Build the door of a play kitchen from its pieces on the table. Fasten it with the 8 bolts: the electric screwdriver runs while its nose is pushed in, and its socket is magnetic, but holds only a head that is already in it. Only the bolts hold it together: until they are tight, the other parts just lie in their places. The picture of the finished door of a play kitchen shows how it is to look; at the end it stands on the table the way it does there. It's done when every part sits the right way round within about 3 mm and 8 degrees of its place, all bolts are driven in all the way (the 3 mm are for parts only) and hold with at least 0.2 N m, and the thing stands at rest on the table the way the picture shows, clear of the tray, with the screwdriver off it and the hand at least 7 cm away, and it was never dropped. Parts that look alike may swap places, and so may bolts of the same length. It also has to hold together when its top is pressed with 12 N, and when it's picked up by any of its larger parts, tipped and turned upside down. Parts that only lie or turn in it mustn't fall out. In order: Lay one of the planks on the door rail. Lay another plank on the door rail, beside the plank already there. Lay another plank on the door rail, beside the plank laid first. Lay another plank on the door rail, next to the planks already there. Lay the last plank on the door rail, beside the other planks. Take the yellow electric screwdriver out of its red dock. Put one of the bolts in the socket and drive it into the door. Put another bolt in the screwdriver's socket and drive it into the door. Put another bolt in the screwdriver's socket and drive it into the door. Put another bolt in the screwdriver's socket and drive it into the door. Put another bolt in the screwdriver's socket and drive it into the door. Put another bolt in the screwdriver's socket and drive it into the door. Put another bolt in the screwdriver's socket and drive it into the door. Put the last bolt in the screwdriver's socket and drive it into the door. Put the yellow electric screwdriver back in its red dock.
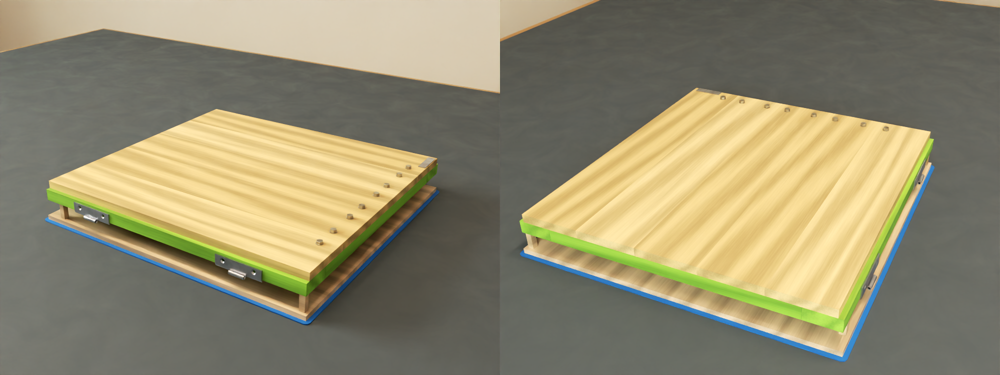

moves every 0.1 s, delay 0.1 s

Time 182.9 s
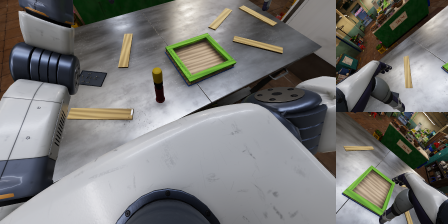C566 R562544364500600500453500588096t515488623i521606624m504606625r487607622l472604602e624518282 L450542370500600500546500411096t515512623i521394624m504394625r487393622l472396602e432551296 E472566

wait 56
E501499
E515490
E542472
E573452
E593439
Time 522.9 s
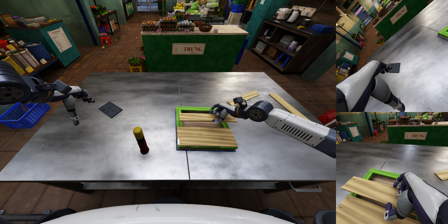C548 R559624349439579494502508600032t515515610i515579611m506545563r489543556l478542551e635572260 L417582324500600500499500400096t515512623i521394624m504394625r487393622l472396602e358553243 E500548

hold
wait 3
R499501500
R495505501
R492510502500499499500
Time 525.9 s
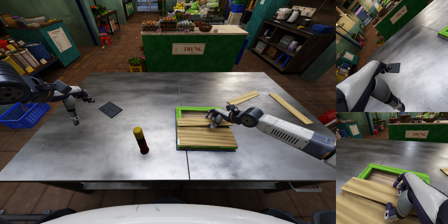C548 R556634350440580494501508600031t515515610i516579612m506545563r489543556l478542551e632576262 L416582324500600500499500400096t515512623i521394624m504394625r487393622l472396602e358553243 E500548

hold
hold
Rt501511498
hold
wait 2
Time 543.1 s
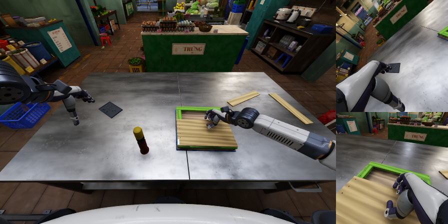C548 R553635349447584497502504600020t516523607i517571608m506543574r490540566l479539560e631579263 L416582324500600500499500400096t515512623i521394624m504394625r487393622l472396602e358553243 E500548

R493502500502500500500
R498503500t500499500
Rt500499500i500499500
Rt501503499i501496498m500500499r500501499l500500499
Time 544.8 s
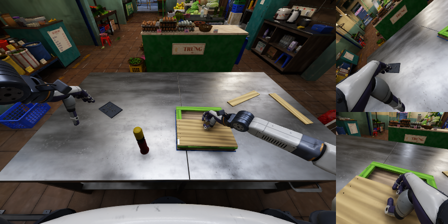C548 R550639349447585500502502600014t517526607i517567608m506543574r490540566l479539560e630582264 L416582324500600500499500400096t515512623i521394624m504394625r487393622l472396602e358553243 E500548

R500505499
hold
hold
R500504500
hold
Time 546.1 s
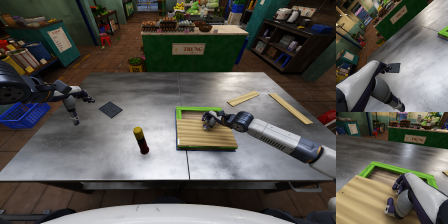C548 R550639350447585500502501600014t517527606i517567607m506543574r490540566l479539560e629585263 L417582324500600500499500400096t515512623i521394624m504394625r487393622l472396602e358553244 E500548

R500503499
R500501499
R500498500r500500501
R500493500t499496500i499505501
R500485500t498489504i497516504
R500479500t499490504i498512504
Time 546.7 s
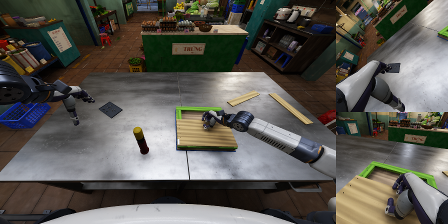C548 R550637349447585499502502600018t516524606i517571609m506543574r490540566l479539560e630584262 L416582324500600500499500400096t515512623i521394624m504394625r487393622l472396602e358553243 E500548

R501474500t499490504
R501473500
R501481500
R500492500
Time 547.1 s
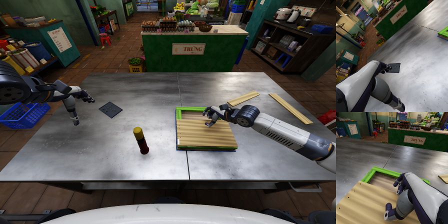C548 R551628349447585500502502600034t515513611i515582612m506543574r490540567l479539560e631580262 L416582324500600500499500400096t515512623i521394624m504394625r487393622l472396602e358553243 E500548

hold
hold
hold
hold
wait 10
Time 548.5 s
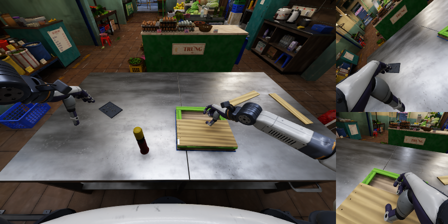C548 R551626349447585500502502600035t515512611i515582612m506543574r490540567l479539560e631580262 L417582324500600500499500400096t515512623i521394624m504394625r487393622l472396602e358553243 E500548

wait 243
R501500500
R512500503500501500500
R525499507500503500500
R537498510501505500500
R544498511501505500500
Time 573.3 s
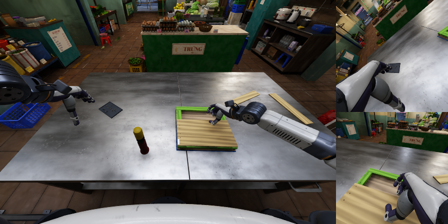C548 R560625352447584502506501600035t515512611i515582612m506543574r490540567l479539560e633577259 L417582324500600500499500400096t515512623i521394624m504394625r487393622l472396602e358553243 E500548

R547498511500505500500
R547498512500506500500
R546499512501506500500
R547500512501506500500
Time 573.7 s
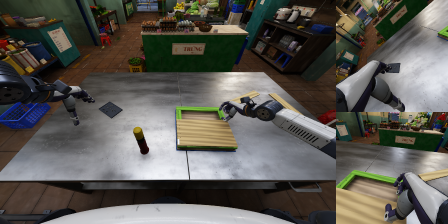C548 R579625357447584507514501599035t515512611i515582612m506543574r490540567l479539560e636572255 L417582324500600500499500400096t515512623i521394624m504394625r487393622l472396602e358553243 E500548

R548499512500506500500
R547497511500505500500
R541497510500504500500
R532498507500504500500
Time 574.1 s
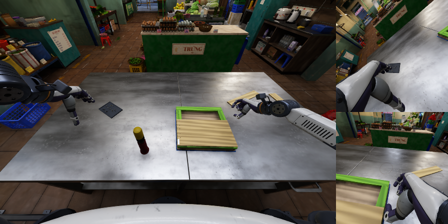C548 R598624362447584511521501598035t515512611i515582612m506543574r490540567l479539560e637570253 L416582324500600500499500400096t515512623i521394624m504394625r487393622l472396602e358553243 E500548

R518499504
hold
hold
hold
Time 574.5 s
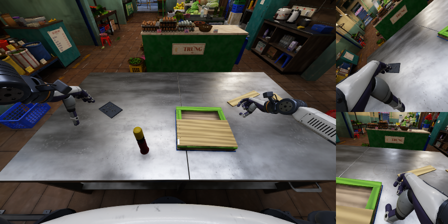C548 R603624363447584512523501597035t515512611i515582612m506543574r490540567l479539560e637570253 L416582324500600500499500400096t515512623i521394624m504394625r487393622l472396602e358553243 E500548

hold
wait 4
B500496503
B500490507
R501501500 B500483513
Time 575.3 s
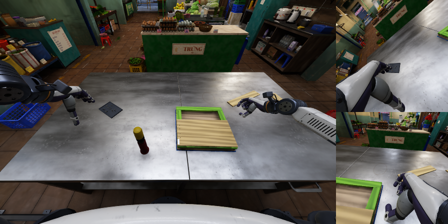C548 R603623363448584512523501597035t515512611i515582612m506543574r490540567l479539560e638570253 L417582324500600500499500400096t515512623i521394624m504394625r487393622l472396602e359553243 E500548

B499475518
B499468523
B499462527
B498456532
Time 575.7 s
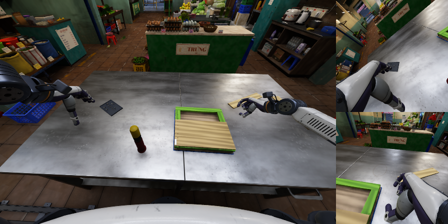C548 R603624363448584512523501597035t515512611i515582612m506543574r490540567l479539560e639570254 L417582324500600500499500400096t515512623i521394624m504394625r487393622l472396602e360553242 E500548

B496449536
B494444540
B493440543
B491437545
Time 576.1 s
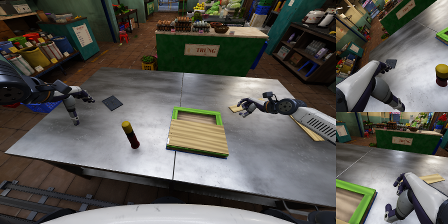C548 R603624363448584512523501597035t515512611i515582612m506543574r490540567l479539560e640570255 L417582324500600500499500400096t515512623i521394624m504394625r487393622l472396602e361553241 E500548

B487433547
B484431549
B482431550
B479431551
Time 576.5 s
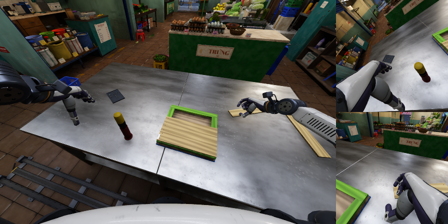C548 R603624363447584512523501597035t515512611i515582612m506543574r490540567l479539560e639570254 L416582324500600500499500400096t515512623i521394624m504394625r487393622l472396602e361553239 E500548

B476431551
B474434549
B472437548
B472442546
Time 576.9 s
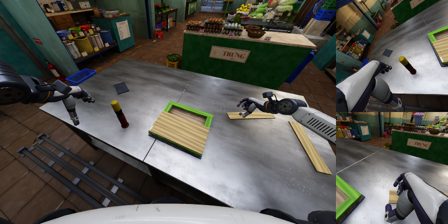C548 R603624363447584512523501597035t515512611i515582612m506543574r490540567l479539560e639570254 L416582324500600500499500400096t515512623i521394624m504394625r487393622l472396602e360553239 E500548

B471445544
B471450541
B472455538
B475461534
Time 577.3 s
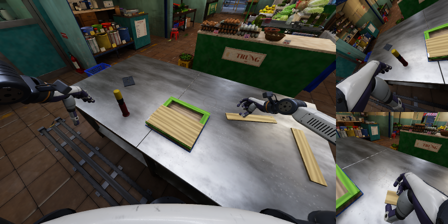C548 R603624363447584512523501597035t515512611i515582612m506543574r490540567l479539560e638570253 L416582324500600500499500400096t515512623i521394624m504394625r487393622l472396602e360553240 E500548

B477467529
B479472525
B483478520
B488484515
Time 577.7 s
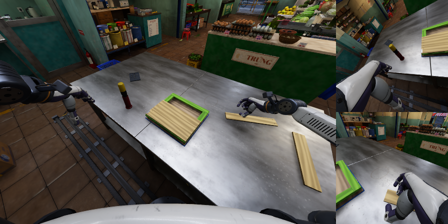C548 R603624363447584512523501597035t515512611i515582612m506543574r490540567l479539560e637570253 L416582324500600500499500400096t515512623i521394624m504394625r487393622l472396602e358553242 E500548

B492490510
B496496505
hold
hold
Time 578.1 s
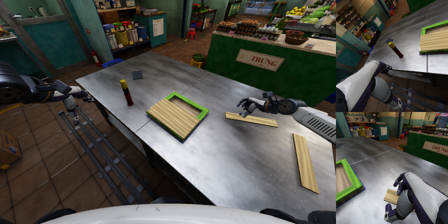C548 R603624363447584512523501597035t515512611i515582612m506543574r490540567l479539560e636570253 L416582324499600500499500400096t515512623i521394624m504394625r487393622l472396602e358553243 E500548

hold
hold
hold
hold
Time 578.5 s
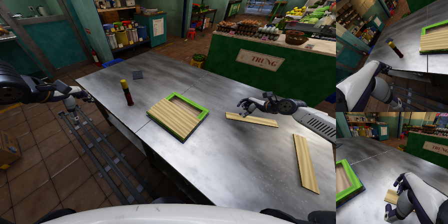C548 R603624363447584512523501597035t515512611i515582612m506543574r490540567l479539560e636570253 L416582324500600500499500400096t515512623i521394624m504394625r487393622l472396602e358553243 E500548

hold
hold
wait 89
R503503500
R514510500
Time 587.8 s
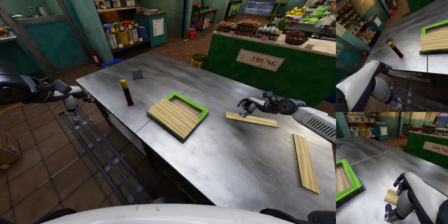C548 R603624363447584512523501597035t515512611i515582612m506543574r490540567l479539560e637570253 L417582324500600500499500400096t515512623i521394624m504394625r487393622l472396602e358553243 E500548

R526518501
R537524501
R543525501
R548519500
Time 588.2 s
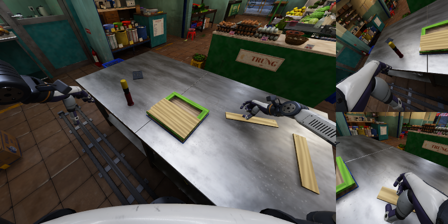C548 R615632363447584512523501597035t515512611i515582612m506543574r490540567l479539560e635574254 L417582324500600500499500400096t515512623i521394624m504394625r487393622l472396602e358553243 E500548

R549512500500501499500
R547508500
R539508500
R525514500
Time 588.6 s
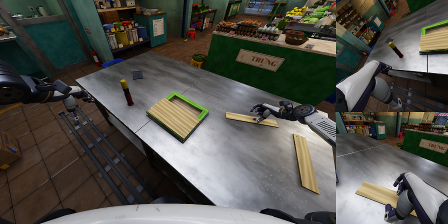C548 R635637363448584512524501597035t515512611i515582612m506543574r490540567l479539560e633579258 L417582324500600500499500400096t515512623i521394624m504394625r487393622l472396602e358553243 E500548

R512517501
R503512500
hold
hold
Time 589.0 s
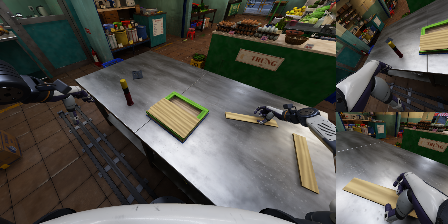C548 R639642364448584512524501597035t515512611i515582612m506543574r490540567l479539560e631582260 L416582324500600500499500400096t515512623i521394624m504394625r487393622l472396602e358553243 E500548

R501500500
hold
hold
hold
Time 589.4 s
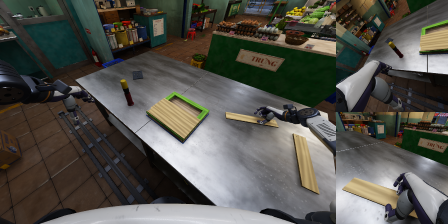C548 R640642364448585512524501597035t515512611i515582612m506543574r490540567l479539560e631582260 L416582324500600500499500400096t515512623i521394624m504394625r487393622l472396602e358553243 E500548

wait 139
R500501500
R500504500
R501506500
R501506500
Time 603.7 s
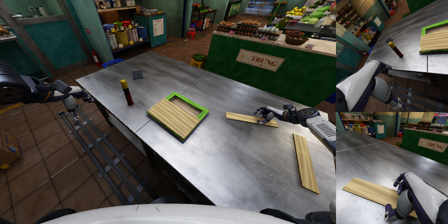C548 R640643364448585512524501597035t515512611i515582612m506543574r490540567l479539560e631583261 L417582324500600500499500400096t515512623i521394624m504394625r487393622l472396602e358553243 E500548

R500505500
R500505500
R500505500
R500505500
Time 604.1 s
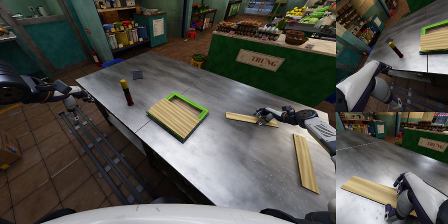C548 R640645364448585512524501597035t515512611i515582612m506543574r490540567l479539560e630584261 L417582324500600500499500400096t515512623i521394624m504394625r487393622l472396602e358553243 E500548

R500506500
R500506501
R500506501
R500505500
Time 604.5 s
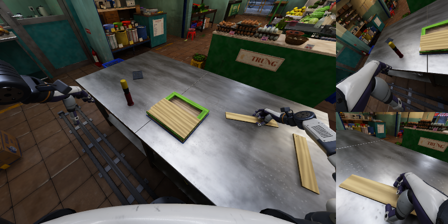C548 R640647364448585512524501597035t515512611i515582612m506543574r490540567l479539560e629586262 L416582324500600500499500400096t515512623i521394624m504394625r487393622l472396602e358553243 E500548

R500505500501499500500
R500500500500500500500
hold
Rr500500499
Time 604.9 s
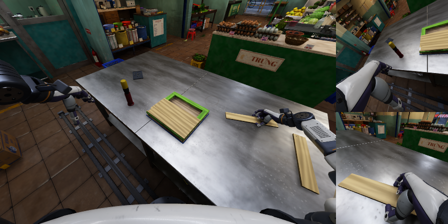C548 R640648364448585513524500597036t515512611i515582612m506543574r490540567l479539560e629586262 L417582324500600500499500400096t515512623i521394624m504394625r487393622l472396602e358553243 E500548

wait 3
Rt500501499
hold
Rr500500501
hold
Rt500502500i501498500
Rt500505500i501494499m500500499r500500498l500500499
R500500500500499500500m500500497r500500497l500500498
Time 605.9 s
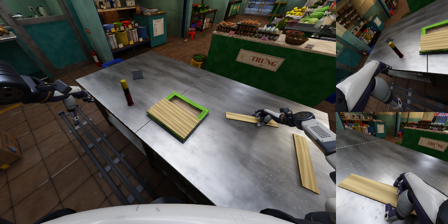C548 R640648364448585513524500597034t515513611i515581612m506543574r490540566l479539560e629586262 L417582324500600500499500400096t515512623i521394624m504394625r487393622l472396602e358553243 E500548

hold
R500500500m500500497r500500497l500501498
R501499499l500501498
hold
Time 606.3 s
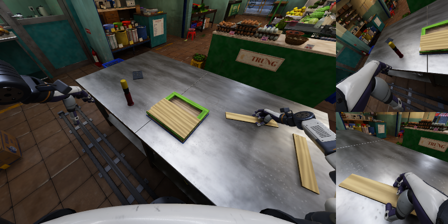C548 R640647364448585512523500597031t516515611i516579612m506543570r490540562l479540557e629586262 L417582324500600500499500400096t515512623i521394624m504394625r487393622l472396602e358553243 E500548

R500500500t500503499m500500499r500501499
R500500500t500504499l500500499
R500499500t500505499i500496499m500500498
Ri500495499r500500499l500500499
Rt500506499i500494499m500501498r499500498l500501499
Rt501507499i501493499l500501498
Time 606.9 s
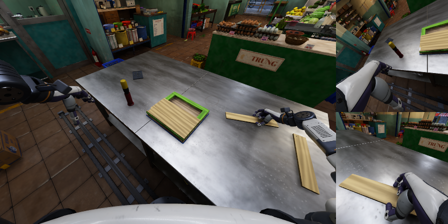C548 R640647363448585512523500597032t515515610i515579612m506544567r490541560l479541554e629586262 L416582324500600500499500400096t515512623i521394624m504394625r487393622l472396602e358553243 E500548

Rt501508498i501492498m500501498r500501498
R500499501501500501500
R500497500501500503500t500509498i501491498m500500498r500501499l500500499
R501495500501500505500t500510498i501490497r500501499
R501493499501500505500t500511498i501489497m500500498r500501498l500501499
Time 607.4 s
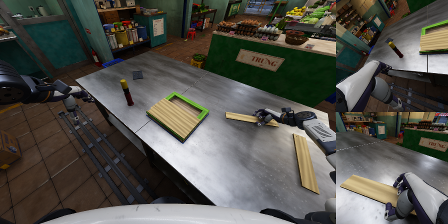C548 R640646364446583513523500597032t516515610i515579612m506545565r490542558l478541553e629586262 L416582324500600500499500400096t515512623i521394624m504394625r487393622l472396602e358553243 E500548

R501491499501500504500i502488497l500501499
R500488499501500503500t501512498l500501499
R500488499m500500499r500500499l500500499
hold
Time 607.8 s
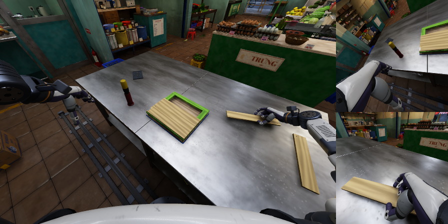C548 R640642363441580514523500597031t515516610i516579612m506545564r490543557l478542552e629585262 L416582324500600500499500400096t515512623i521394624m504394625r487393622l472396602e358553243 E500548

R500498500
hold
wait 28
Ri501489497
Rt502511497
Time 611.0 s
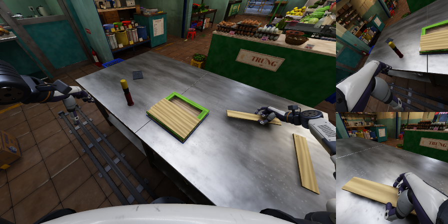C548 R640641363441580514523500597031t515516610i516579612m506545563r490543556l478542551e630585261 L416582324500600500499500400096t515512623i521394624m504394625r487393622l472396602e358553243 E500548

hold
hold
hold
hold
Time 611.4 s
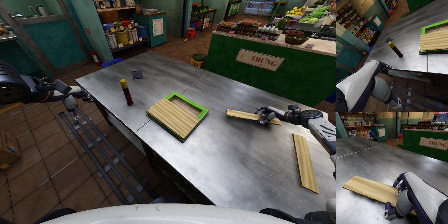C548 R640641363441580514523500597031t517516610i515579612m506545563r490543556l478542551e630585261 L416582324500600500499500400096t515512623i521394624m504394625r487393622l472396602e358553243 E500548

Rt500511498
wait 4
Rt500511497
hold
hold
hold
Rt499511498
hold
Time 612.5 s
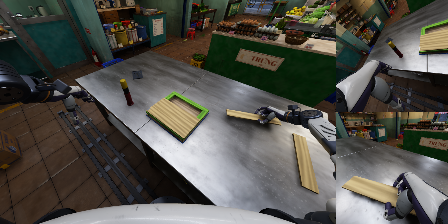C548 R640641363441580514523500597031t517516610i515579612m506545563r490543556l478542551e630585261 L416582324500600500499500400096t515512623i521394624m504394625r487393622l472396602e358553243 E500548

hold
hold
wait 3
R499499500
R494491498500498500500
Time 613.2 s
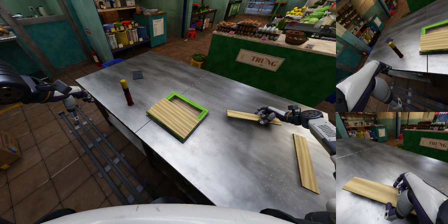C548 R640641363441580514523500597031t515516610i515579612m506545563r490543556l478542551e630585261 L416582324500600500499500400096t515512623i521394624m504394625r487393622l472396602e358553243 E500548

R487483495500494500500
R477485491500488500500
R467493487500483500500
R463499485500481500500
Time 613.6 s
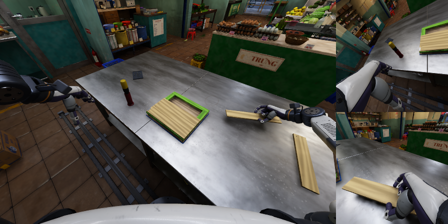C548 R633636360440580507511500599031t515516610i515579612m506545563r490543556l478542551e632582258 L417582324500600500499500400096t515512623i521394624m504394625r487393622l472396602e358553243 E500548

R462499484500481500500
R462499483500480500500e502498498
R464498483500480500500
R463498483499481501500
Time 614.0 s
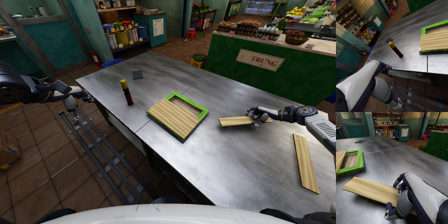C548 R617636353441580490483500599031t515516610i515579612m506545563r490543556l478542551e632582257 L416582324500600500499500400096t515512623i521394624m504394625r487393622l472396602e358553243 E500548

R462500483499481501500
R462502483500480500500
R461502483500480500500
R461503484500480500500
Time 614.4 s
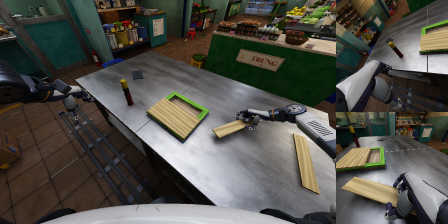C548 R601636345446580474456500590031t515516610i515579612m506545563r490543556l478542551e631583258 L416582324500600500499500400096t515512623i521394624m504394625r487393622l472396602e358553243 E500548

R461503484500481500500
R461505484500481500500e494506509
R461507484499482501500
R469511487499485501500
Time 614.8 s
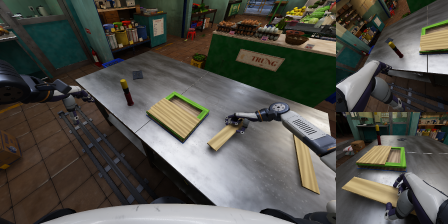C548 R585638337456580460433500574031t515516610i515579612m506545563r490543556l478542551e629587261 L417582324500600500499500400096t515512623i521394624m504394625r487393622l472396602e358553243 E500548

R479514492500490500500
R490510497500495500500
hold
hold
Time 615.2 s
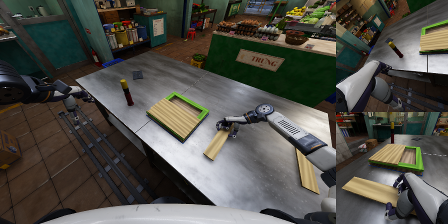C548 R578643334461580454424501565031t515516610i515579612m506545563r490543556l478542551e626590263 L417582324500600500499500400096t515512623i521394624m504394625r487393622l472396602e358553243 E500548

R500500500
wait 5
R500501500
R500504499
R500505499
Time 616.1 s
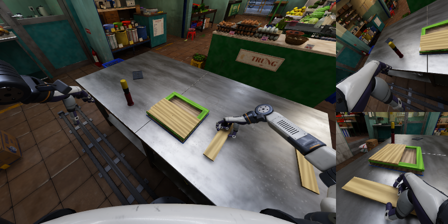C548 R578643334461580454424500565031t515516610i515579612m506545563r490543556l478542551e626590263 L416582324500600500499500400096t515512623i521394624m504394625r487393622l472396602e358553243 E500548

R500505500
R499505500
R499506500
R499505500
